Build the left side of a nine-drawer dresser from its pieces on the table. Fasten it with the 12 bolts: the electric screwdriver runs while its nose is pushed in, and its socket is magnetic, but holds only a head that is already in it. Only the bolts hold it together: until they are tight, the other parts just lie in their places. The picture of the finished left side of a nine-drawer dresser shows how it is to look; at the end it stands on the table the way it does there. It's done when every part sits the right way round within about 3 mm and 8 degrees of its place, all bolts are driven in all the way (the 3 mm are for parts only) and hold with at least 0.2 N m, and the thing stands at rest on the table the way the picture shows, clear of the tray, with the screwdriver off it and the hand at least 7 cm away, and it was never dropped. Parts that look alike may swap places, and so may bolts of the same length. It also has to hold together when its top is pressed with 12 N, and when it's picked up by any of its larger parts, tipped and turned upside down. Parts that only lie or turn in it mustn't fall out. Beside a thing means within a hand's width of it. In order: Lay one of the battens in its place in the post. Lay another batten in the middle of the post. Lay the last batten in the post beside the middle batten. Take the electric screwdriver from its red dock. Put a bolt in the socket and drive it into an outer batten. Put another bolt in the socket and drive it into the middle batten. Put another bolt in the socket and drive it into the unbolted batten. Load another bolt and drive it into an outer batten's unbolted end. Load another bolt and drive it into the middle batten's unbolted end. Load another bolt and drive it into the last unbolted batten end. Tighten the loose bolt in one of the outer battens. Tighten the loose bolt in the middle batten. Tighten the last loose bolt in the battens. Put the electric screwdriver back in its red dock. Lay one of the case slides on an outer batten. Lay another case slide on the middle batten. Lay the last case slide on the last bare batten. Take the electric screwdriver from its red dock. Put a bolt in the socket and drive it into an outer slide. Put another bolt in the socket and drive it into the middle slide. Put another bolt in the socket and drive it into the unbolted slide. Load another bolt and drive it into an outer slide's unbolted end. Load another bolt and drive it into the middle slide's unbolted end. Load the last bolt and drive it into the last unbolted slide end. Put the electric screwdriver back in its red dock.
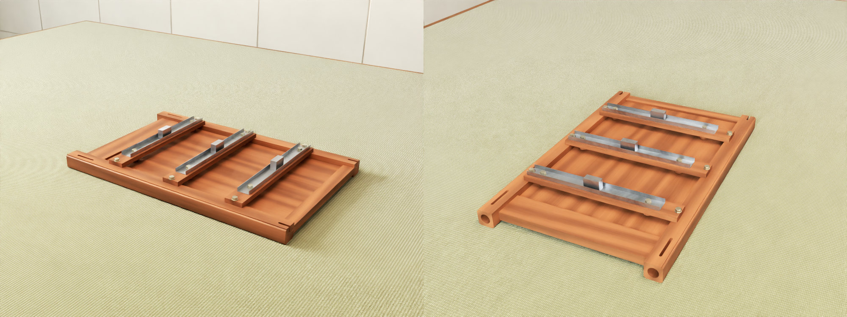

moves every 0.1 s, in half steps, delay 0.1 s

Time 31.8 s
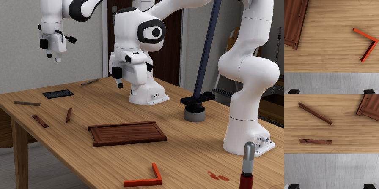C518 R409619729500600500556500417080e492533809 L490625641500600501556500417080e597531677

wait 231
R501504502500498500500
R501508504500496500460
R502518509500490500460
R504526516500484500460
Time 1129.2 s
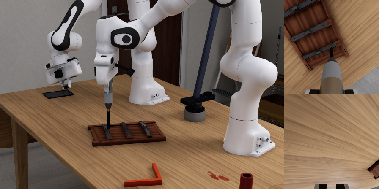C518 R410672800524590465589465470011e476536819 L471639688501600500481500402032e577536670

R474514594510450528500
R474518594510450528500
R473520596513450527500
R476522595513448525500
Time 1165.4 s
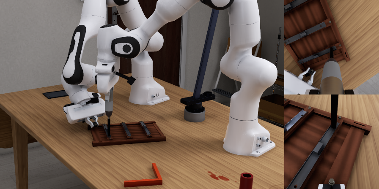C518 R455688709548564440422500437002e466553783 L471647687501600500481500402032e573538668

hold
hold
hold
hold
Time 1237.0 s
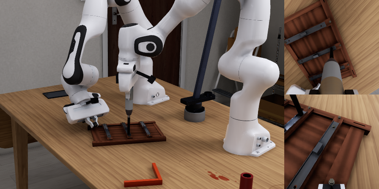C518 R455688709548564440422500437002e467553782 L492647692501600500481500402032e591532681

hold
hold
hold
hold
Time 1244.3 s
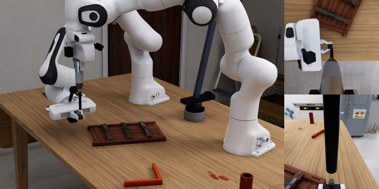C518 R442669684555517418417500444002e455563783 L442617685502600501555500417032e558548660

L501514498
L501516498
L502512499
L502508501
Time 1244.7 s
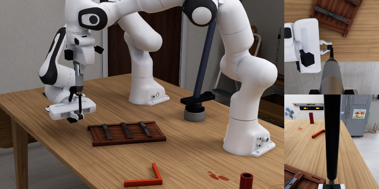C518 R442669684555517418417500444002e455563783 L442621685502600501555500417032e557548660

L500504500
L500504500e496504493
L500502500
L500502500500508500500
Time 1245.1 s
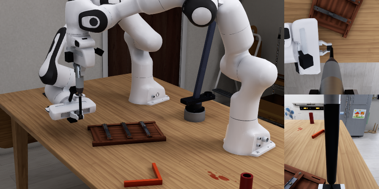C518 R442669684555517418417500444002e455563783 L442622685502600501555500417032e557549659

L499500502500526500500
L500500500500550500500
L501500498500574500500
L501500498500592500500
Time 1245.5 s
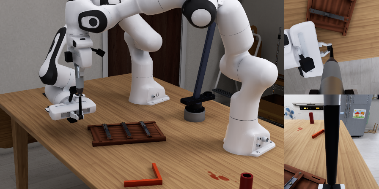C518 R442669684555517418417500444001e455563783 L442622685502600501531500405032e557549657

L500500500500602500500
L500500500500606500500e494510477
L500500500500606500500
L501500498500596500500
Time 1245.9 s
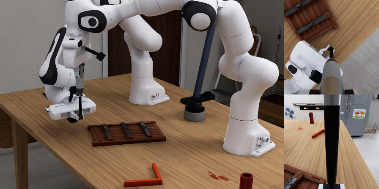C518 R442669684555517418417500444001e455563783 L442622685501600499455500411032e556551653

L500498500500578500500
L500500500500552500500
L500498500500522500500
hold
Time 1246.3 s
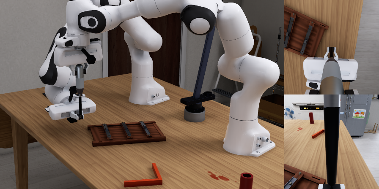C518 R442669684555517418417500444001e455563783 L442622684501600499417500444032e556552651

hold
hold
hold
L500498500
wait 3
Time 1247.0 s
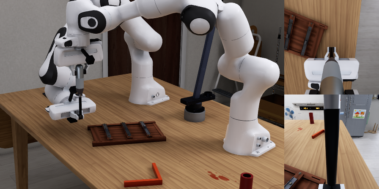C518 R442669684555517418417500444001e455563783 L442623684501600499417500444032e556552651

hold
hold
hold
hold
hold
hold
hold
hold
L500496500
hold
hold
L500496500
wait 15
L500500500
L500502500500498500500
L500502500500482500500
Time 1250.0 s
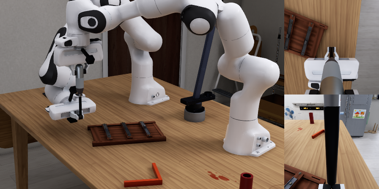C518 R442669685555517418417500444001e455563783 L442622684501600499417500444032e556552651

L499500502500460500500
L501500502500434500500e500496508
L501500502500414500500
L500500500500402500500
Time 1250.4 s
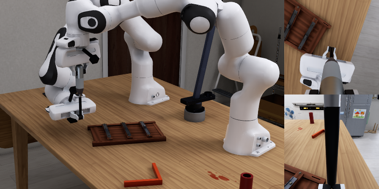C518 R442669685555517418417500444001e455563783 L442623685501600499444500417032e556551653

L500500500500396500500
L499500502500394500500
L499498502500398500500
L500498500500414500500
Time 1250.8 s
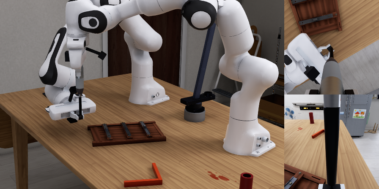C518 R442669684555517418417500444001e455563783 L442623685502600500520500402032e557549658

L502500501500436500500
L502500501500466500500
hold
hold
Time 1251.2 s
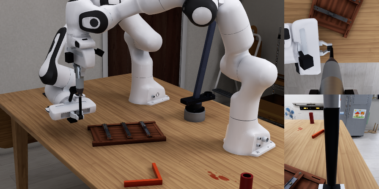C518 R442669684555517418417500444001e455563783 L442622685501600501556500417032e558548660

hold
hold
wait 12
L500496500501500498500
hold
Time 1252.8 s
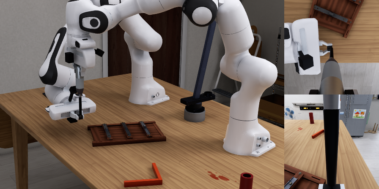C518 R442669684555517418417500444001e455563783 L442623685501600501556500417032e558548660

L500496500
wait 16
L500496500
hold
hold
L500496500
hold
hold
hold
